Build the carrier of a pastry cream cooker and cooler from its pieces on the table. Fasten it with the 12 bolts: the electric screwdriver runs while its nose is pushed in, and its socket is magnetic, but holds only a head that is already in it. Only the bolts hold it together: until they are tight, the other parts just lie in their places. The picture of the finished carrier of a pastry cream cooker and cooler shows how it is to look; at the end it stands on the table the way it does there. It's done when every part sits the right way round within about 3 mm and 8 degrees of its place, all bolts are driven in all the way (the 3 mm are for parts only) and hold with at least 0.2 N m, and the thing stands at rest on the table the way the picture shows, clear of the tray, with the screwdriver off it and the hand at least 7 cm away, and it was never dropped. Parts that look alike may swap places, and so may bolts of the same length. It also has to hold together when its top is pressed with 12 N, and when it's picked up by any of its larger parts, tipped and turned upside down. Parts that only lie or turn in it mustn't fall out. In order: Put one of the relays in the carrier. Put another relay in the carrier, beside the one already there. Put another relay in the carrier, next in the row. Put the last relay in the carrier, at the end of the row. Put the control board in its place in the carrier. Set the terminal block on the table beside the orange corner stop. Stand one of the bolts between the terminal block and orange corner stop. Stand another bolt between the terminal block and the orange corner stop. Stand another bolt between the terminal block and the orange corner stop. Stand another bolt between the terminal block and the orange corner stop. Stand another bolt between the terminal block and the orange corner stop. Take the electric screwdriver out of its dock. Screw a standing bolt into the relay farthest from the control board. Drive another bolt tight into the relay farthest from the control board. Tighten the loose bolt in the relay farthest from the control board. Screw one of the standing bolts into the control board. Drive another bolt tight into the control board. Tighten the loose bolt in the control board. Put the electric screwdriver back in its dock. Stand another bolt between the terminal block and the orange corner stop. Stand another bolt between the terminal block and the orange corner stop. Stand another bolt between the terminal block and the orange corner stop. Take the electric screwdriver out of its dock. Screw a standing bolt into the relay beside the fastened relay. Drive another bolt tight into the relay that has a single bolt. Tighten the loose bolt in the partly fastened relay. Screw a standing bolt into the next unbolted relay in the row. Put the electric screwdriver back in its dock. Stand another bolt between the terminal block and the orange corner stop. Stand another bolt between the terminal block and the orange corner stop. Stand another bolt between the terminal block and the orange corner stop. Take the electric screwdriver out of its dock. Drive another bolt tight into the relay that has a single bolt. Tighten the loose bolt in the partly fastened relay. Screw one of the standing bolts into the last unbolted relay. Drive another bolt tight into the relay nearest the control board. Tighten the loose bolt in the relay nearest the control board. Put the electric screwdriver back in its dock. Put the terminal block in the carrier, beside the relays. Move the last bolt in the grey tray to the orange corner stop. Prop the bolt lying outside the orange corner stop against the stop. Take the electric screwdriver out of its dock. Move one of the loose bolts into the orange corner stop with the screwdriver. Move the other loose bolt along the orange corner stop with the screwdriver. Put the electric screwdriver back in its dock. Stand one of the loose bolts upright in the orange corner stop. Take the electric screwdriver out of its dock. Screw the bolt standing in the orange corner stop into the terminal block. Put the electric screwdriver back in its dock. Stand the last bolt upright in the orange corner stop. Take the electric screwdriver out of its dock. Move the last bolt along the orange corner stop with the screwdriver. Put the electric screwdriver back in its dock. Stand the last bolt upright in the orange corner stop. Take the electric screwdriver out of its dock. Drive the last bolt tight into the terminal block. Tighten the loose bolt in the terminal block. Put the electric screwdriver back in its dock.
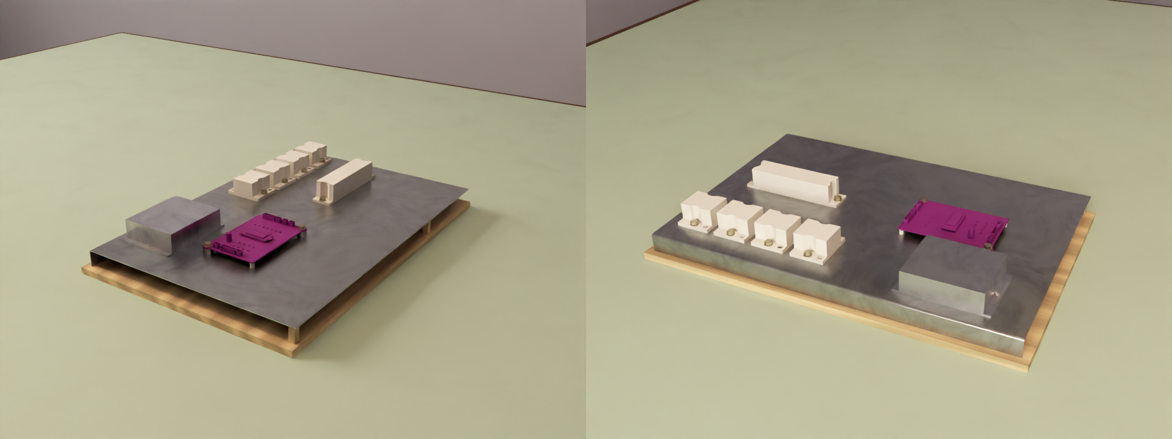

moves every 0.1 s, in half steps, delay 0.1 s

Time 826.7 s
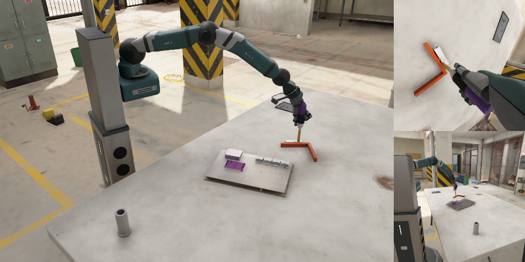C527 R619660574551553433535559573000t571593578i522547585m505541572e510567600

hold
hold
hold
R501500503
